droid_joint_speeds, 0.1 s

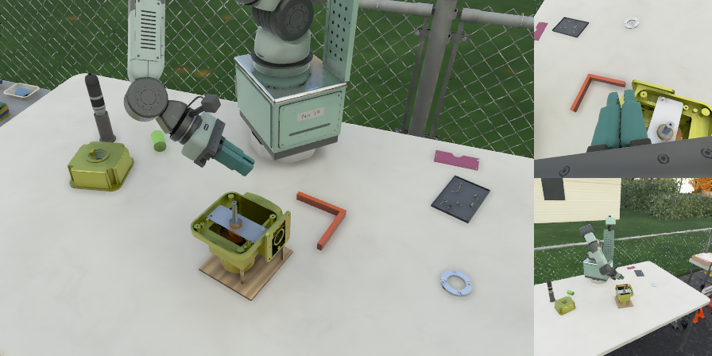R joints -9 48 33 104 29 59 48, 255 328 239, -68 42 -60, 52 85 0, 6. Camera 514 995 810, -32 -69 -65, -91 42 0

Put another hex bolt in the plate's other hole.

[0.40, 0.28, 0.16, -0.12, 0.16, -0.19, 0.11, 1.00]
